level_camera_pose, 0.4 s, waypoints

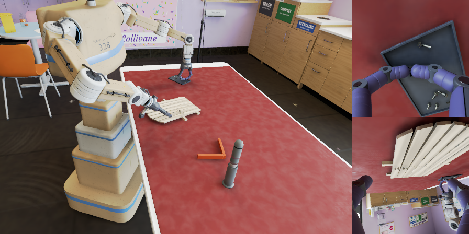R -36 652 1044, 42 65 64, -73 -18 66, 110, tips 0 -64 146, 0 63 147. L 114 751 1631, -1 100 1, -90 0 -43, 1, tips 0 9 130, 0 -9 131. Base. Camera 758, 3 56 83, 100 -6 0
R491663511542565564427482566110t500500500i500500500 L529688658499600501410500457001t500500500i500500500 B500500500

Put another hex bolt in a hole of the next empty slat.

L528684658499600501410500457000t500496498i500507496
